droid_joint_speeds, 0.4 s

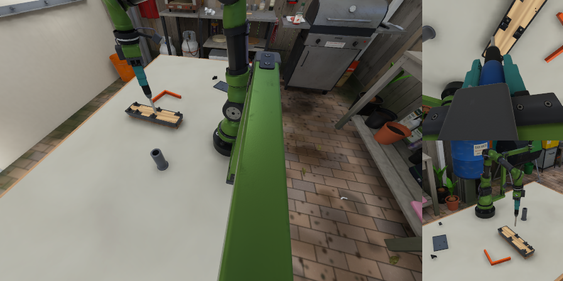R joints 11 5 7 98 -25 89 -66, 372 -19 262, 4 3 -100, 59 -81 0, 35. Camera -3 427 540, 14 -60 -78, -97 -23 0

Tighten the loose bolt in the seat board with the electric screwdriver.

[0.19, 0.35, -0.14, -0.28, 0.03, -0.07, -0.31, 1.00]
